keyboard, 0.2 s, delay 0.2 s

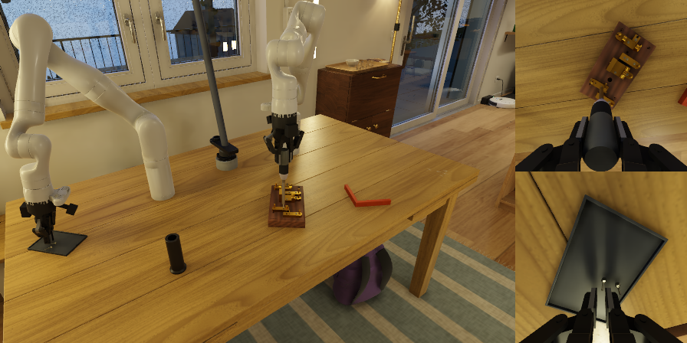R -689 650 802, -14 99 -5, 21 -2 -98, 10. L 70 445 918, 0 100 -2, 90 1 43, 31. Camera 687, -1 48 88, 100 3 0

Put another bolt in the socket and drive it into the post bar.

R> f2 s1 L> f3 x31
